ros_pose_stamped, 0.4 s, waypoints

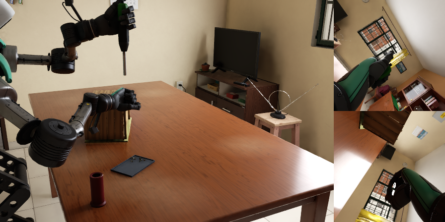R 581 -68 209, 96 -23 -19, 24 97 4, 0, tips 17 40 106, 19 52 108, 6 45 63, -10 43 56, -22 42 51. L 520 -195 560, 55 -80 23, -79 -59 -16, 0, tips 67 -95 79, 21 -37 82, 5 -29 71, -11 -29 71, -29 -44 76. Base. Camera 156 -1243 582, 39 87 -30, 91 -41 0
right_pose: {position: {x: 0.5814, y: -0.0684, z: 0.2088}, orientation: {x: 0.103, y: 0.764, z: -0.062, w: 0.634}}
right_gripper: {position: 0.0000}
right_thumb: {thumb_x: 0.0174, thumb_y: 0.0396, thumb_z: 0.1060}
right_index: {index_x: 0.0192, index_y: 0.0522, index_z: 0.1078}
right_middle: {middle_x: 0.0063, middle_y: 0.0448, middle_z: 0.0628}
right_ring: {ring_x: -0.0100, ring_y: 0.0432, ring_z: 0.0560}
right_little: {little_x: -0.0217, little_y: 0.0420, little_z: 0.0508}
left_pose: {position: {x: 0.5199, y: -0.1952, z: 0.5602}, orientation: {x: 0.523, y: -0.332, z: 0.723, w: 0.307}}
left_gripper: {position: 0.0000}
left_thumb: {thumb_x: 0.0672, thumb_y: -0.0945, thumb_z: 0.0788}
left_index: {index_x: 0.0213, index_y: -0.0375, index_z: 0.0822}
left_middle: {middle_x: 0.0055, middle_y: -0.0287, middle_z: 0.0714}
left_ring: {ring_x: -0.0106, ring_y: -0.0295, ring_z: 0.0708}
left_little: {little_x: -0.0286, little_y: -0.0435, little_z: 0.0755}
base: {forward: 0.0000, left: 0.0000, turn_left: 0.000}

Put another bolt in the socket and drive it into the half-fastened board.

right_pose: {position: {x: 0.5799, y: -0.0676, z: 0.2089}, orientation: {x: 0.111, y: 0.764, z: -0.053, w: 0.634}}
right_thumb: {thumb_x: 0.0184, thumb_y: 0.0437, thumb_z: 0.1040}
right_index: {index_x: 0.0200, index_y: 0.0485, index_z: 0.1054}
right_middle: {middle_x: 0.0063, middle_y: 0.0448, middle_z: 0.0627}
right_ring: {ring_x: -0.0102, ring_y: 0.0426, ring_z: 0.0557}
right_little: {little_x: -0.0213, little_y: 0.0419, little_z: 0.0508}
left_pose: {position: {x: 0.5558, y: -0.1496, z: 0.5951}, orientation: {x: 0.493, y: -0.376, z: 0.690, w: 0.373}}
left_thumb: {thumb_x: 0.0640, thumb_y: -0.0956, thumb_z: 0.0798}
left_index: {index_x: 0.0213, index_y: -0.0371, index_z: 0.0801}
left_middle: {middle_x: 0.0055, middle_y: -0.0308, middle_z: 0.0666}
left_ring: {ring_x: -0.0106, ring_y: -0.0311, ring_z: 0.0675}
left_little: {little_x: -0.0287, little_y: -0.0433, little_z: 0.0747}
base: {forward: -0.0001, left: 0.0000, turn_left: 0.000}
